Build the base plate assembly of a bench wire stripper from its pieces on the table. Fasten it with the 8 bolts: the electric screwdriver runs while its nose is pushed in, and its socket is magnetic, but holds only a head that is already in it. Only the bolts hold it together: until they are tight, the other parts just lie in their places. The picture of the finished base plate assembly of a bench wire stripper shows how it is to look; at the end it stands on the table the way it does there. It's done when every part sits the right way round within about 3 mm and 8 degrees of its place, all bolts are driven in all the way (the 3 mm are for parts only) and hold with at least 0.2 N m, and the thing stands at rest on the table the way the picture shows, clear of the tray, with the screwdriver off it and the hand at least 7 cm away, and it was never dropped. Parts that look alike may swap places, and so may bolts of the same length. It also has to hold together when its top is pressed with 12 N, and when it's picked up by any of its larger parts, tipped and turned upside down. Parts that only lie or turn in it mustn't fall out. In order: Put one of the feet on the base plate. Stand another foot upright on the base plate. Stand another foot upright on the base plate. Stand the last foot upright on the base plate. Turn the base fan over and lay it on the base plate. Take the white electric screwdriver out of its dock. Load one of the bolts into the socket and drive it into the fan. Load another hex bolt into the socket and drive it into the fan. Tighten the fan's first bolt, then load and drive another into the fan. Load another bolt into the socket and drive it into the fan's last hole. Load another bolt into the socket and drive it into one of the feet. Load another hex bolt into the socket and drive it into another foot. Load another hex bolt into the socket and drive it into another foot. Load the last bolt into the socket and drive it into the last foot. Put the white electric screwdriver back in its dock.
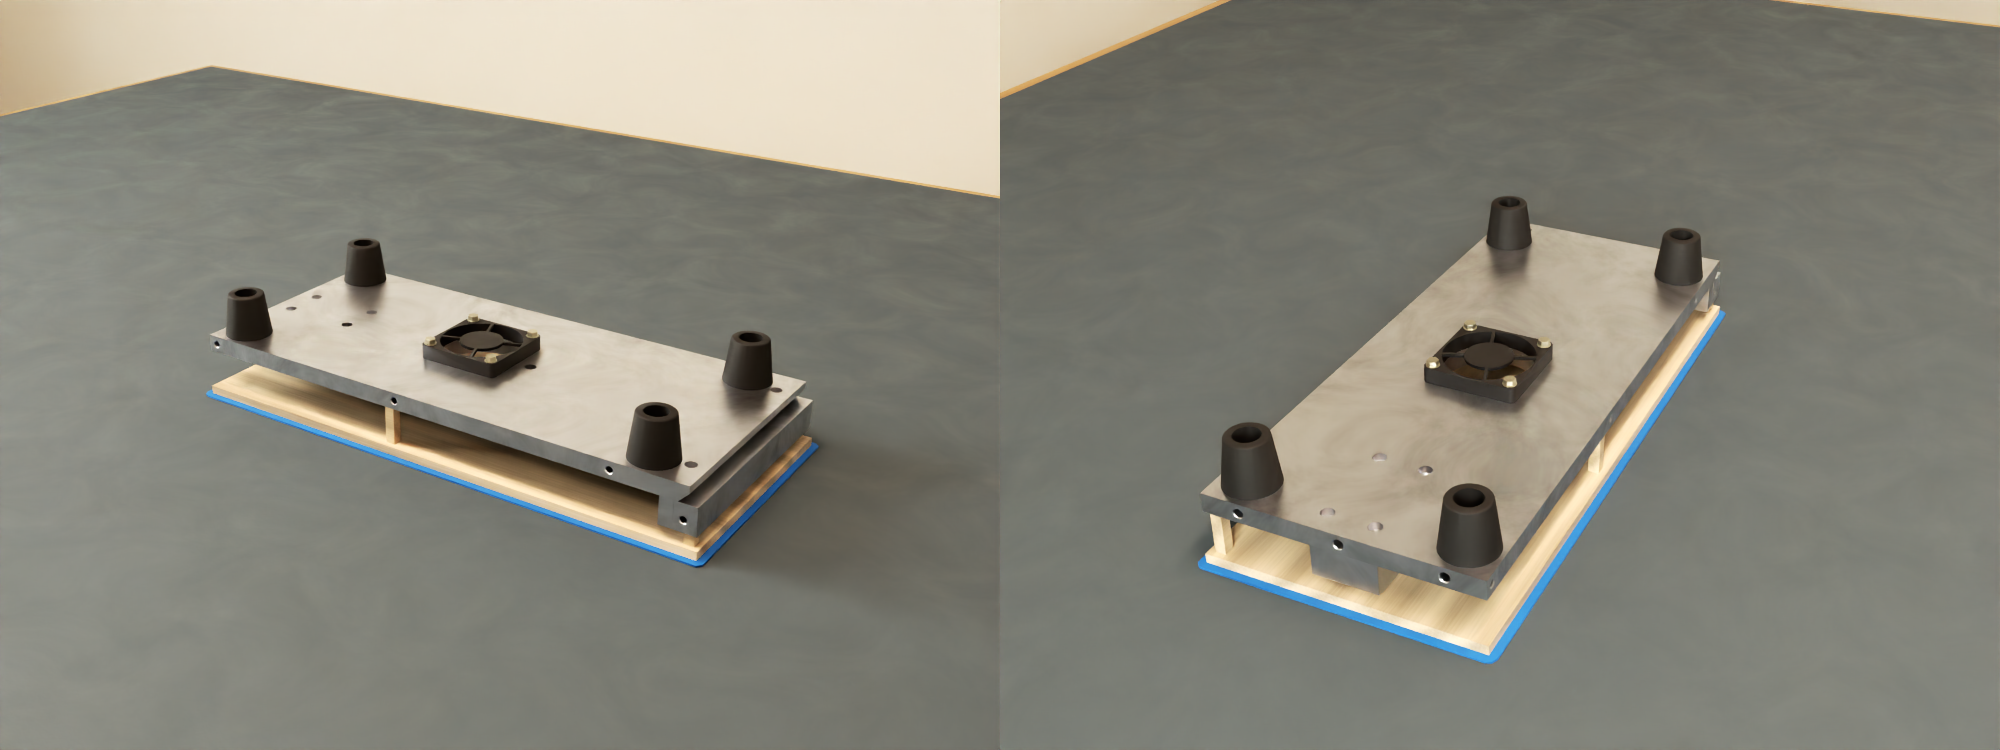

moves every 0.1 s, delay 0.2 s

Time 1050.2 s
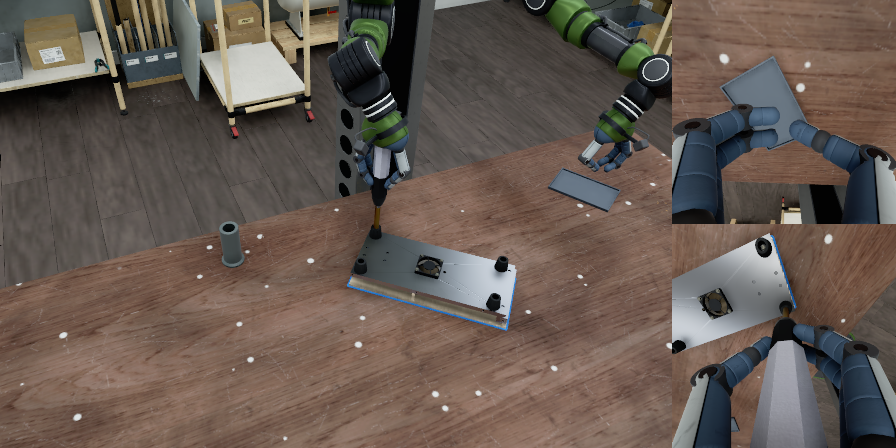C542 R524681480500600500417501556019t500483645i512517645m488519645e520643574 L653706525500600500407500463009t500514630i512488631m488488631e627635605

hold
hold
hold
hold
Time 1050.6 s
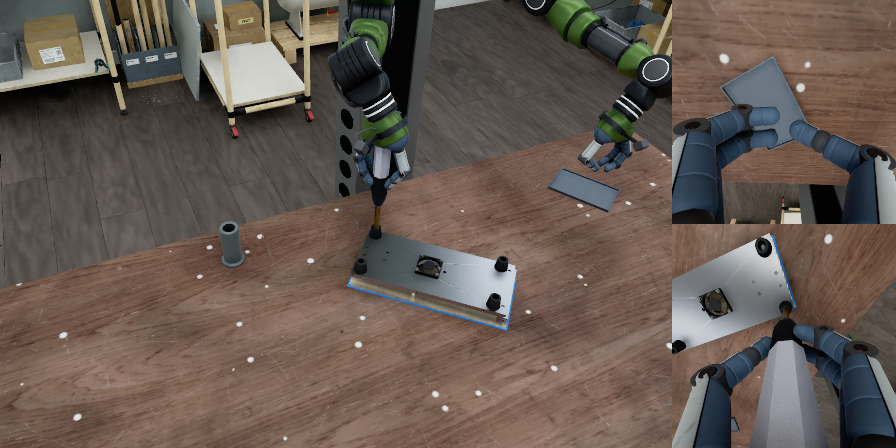C542 R524681480500600500417501556019t500483645i512517645m488519645e520643574 L653706525500600500407500463009t500514630i512488631m488488631e627635605

hold
hold
hold
hold
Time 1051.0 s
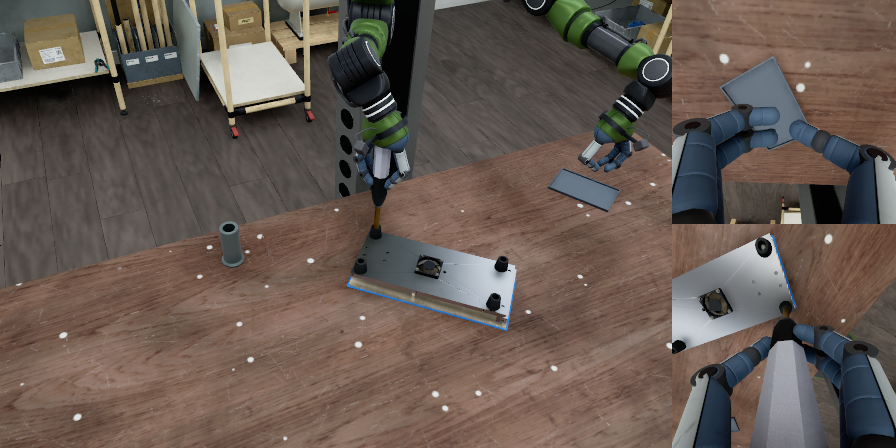C542 R524681480500600500417501556019t500483645i512517645m488519645e520643574 L653706525500600500407500463009t500514630i512488631m488488631e627635605

hold
hold
hold
hold
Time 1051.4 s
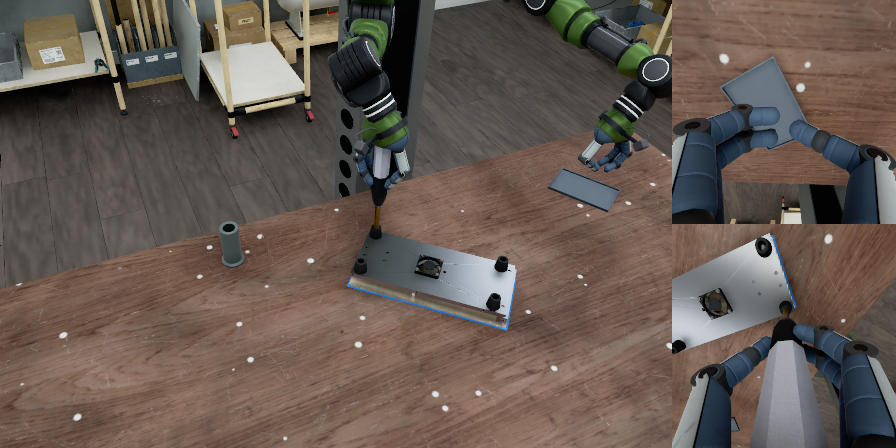C542 R524681480500600500417501556019t500483645i512517645m488519645e520643574 L653706525500600500407500463009t500514630i512488631m488488631e627635605

hold
hold
hold
hold
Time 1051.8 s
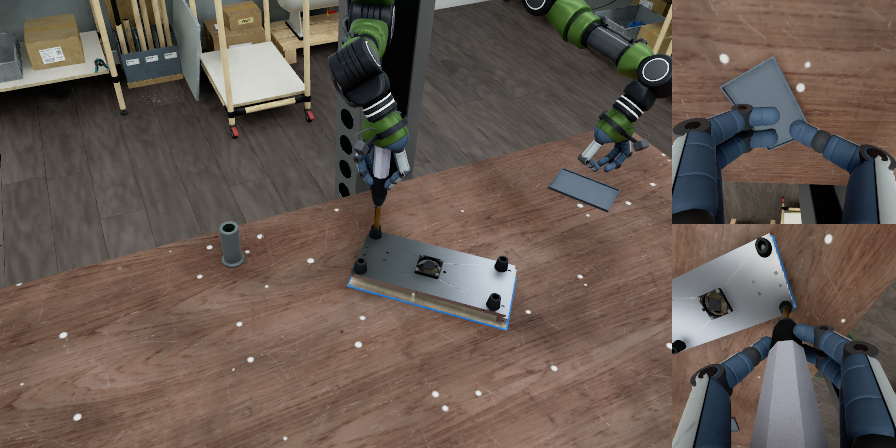C542 R524681480500600500417501556019t500483645i512517645m488519645e520643574 L653706525500600500407500463009t500514630i512488631m488488631e627635605

hold
hold
hold
hold
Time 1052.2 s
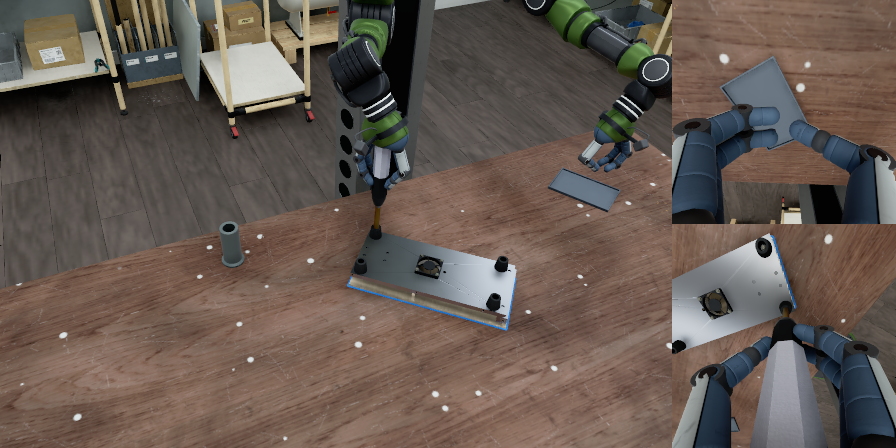C542 R524681480500600500417501556019t500483645i512517645m488519645e520643574 L653706525500600500407500463009t500514630i512488631m488488631e627635605

hold
hold
hold
hold
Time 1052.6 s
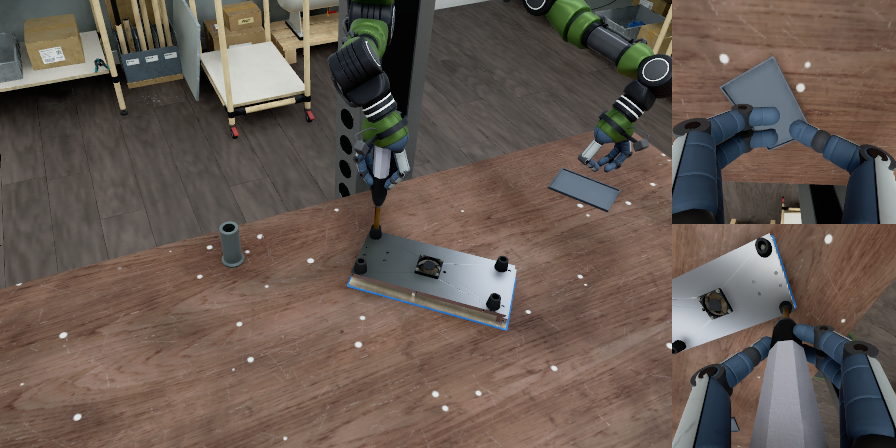C542 R524681480500600500417501556019t500483645i512517645m488519645e520643574 L653706525500600500407500463009t500514630i512488631m488488631e627635605

hold
R500502502
R500500502
R500498502
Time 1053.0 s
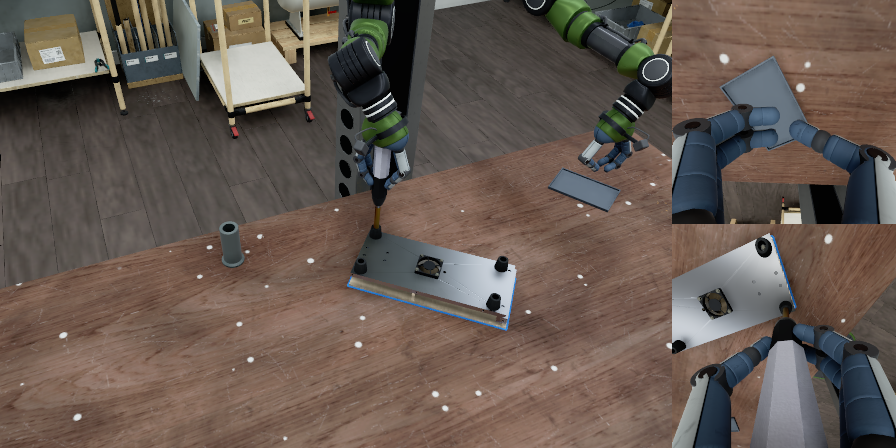C542 R524681480500600500417501556019t500483645i512517645m488519645e520643574 L653706525500600500407500463009t500514630i512488631m488488631e627635605

R499496502
R499495501
R499494501
R500492501
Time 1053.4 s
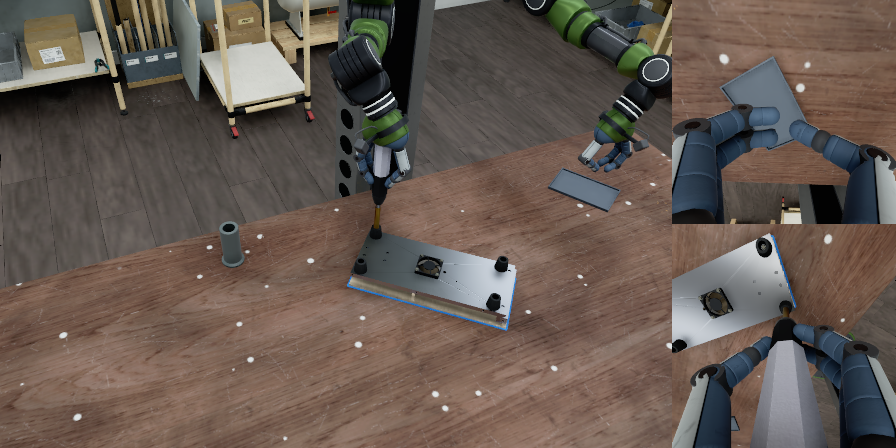C542 R524680480500600500417501556019t500483645i512517645m488519645e520643574 L653706525500600500407500463009t500514630i512488631m488488631e627635605

R500490501
R500490501
R500490501
hold
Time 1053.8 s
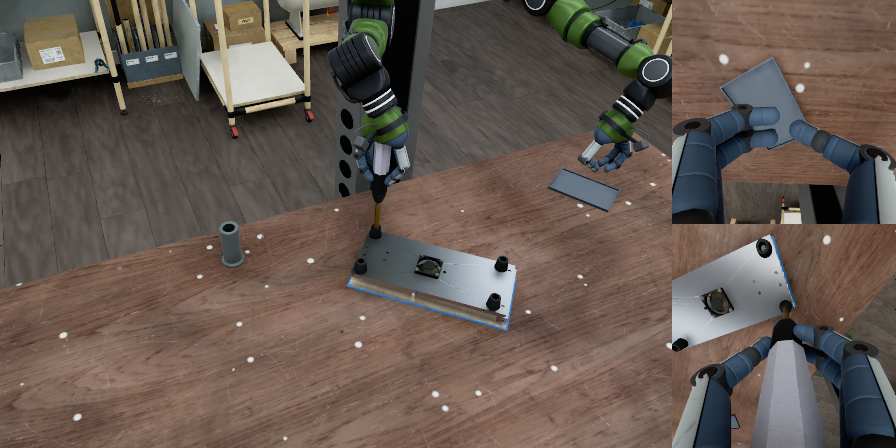C542 R524679480501600500417501556019t500483645i512517645m488519645e520643574 L653706524500600500407500463009t500514630i512488631m488488631e627635605

hold
hold
hold
hold
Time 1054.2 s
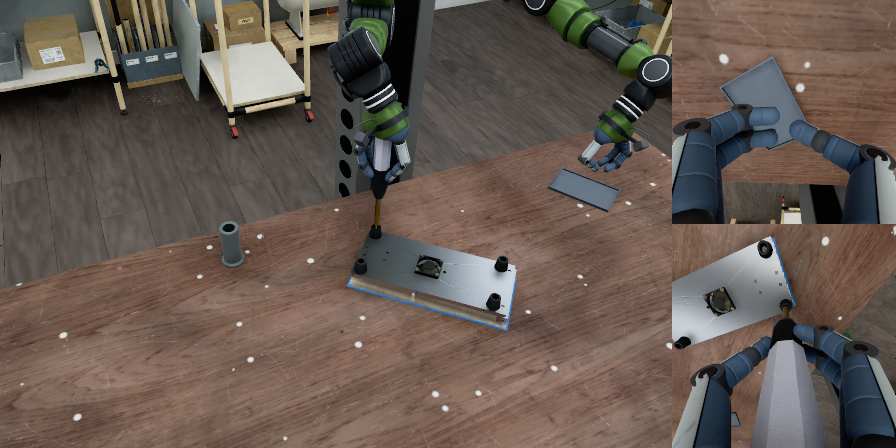C542 R524677480501600500417501556019t500483645i512517645m488519645e520643573 L653706524500600500407500463009t500514630i512488631m488488631e627635605

hold
hold
hold
hold
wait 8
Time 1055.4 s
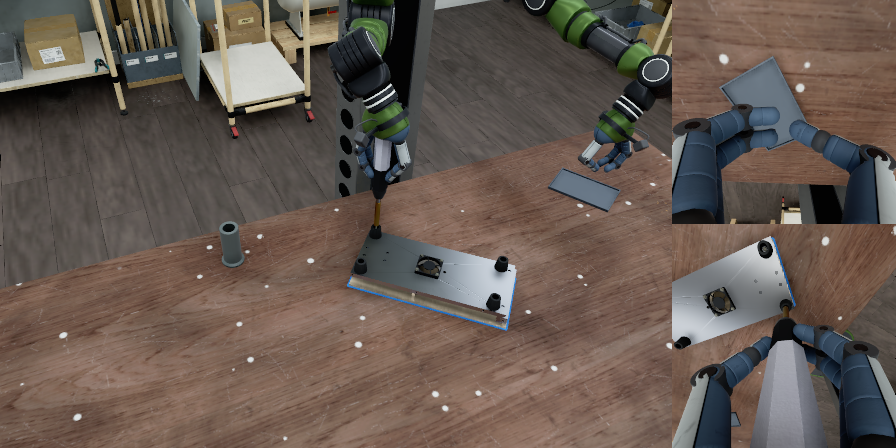C542 R524677480501600500417501556019t500483645i512517645m488519645e520643573 L653706524500600500407500463009t500514630i512488631m488488631e627635605

hold
hold
hold
hold
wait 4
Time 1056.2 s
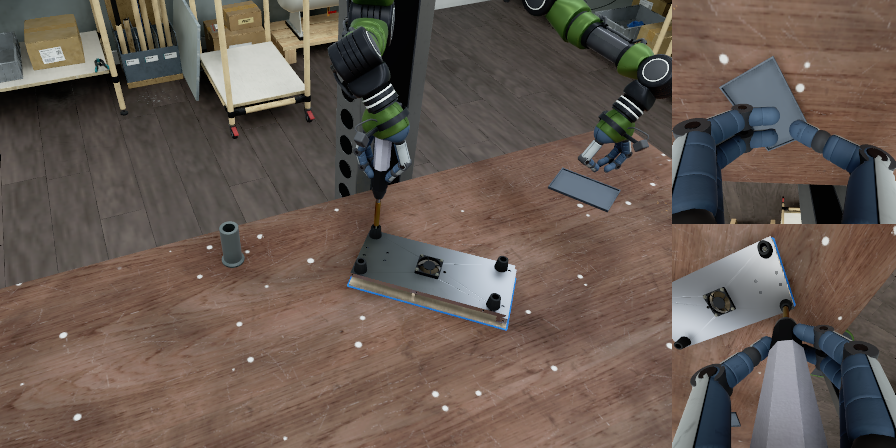C542 R524677480501600500417501556019t500483645i512517645m488519645e520643573 L653706524500600500407500463009t500514630i512488631m488488631e627635605

hold
hold
hold
hold
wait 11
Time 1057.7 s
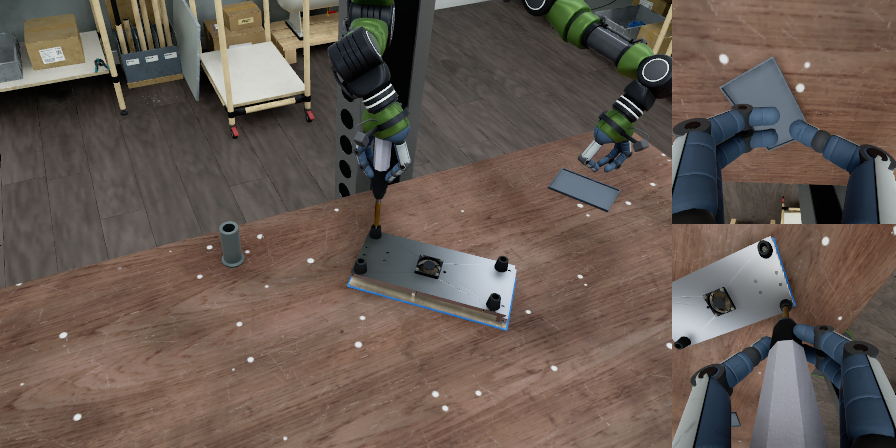C542 R524677480501600500417501556019t500483645i512517645m488519645e520643573 L653706524500600500407500463009t500514630i512488631m488488631e627635605

R500499502
R500501502
R500503502
R500503501
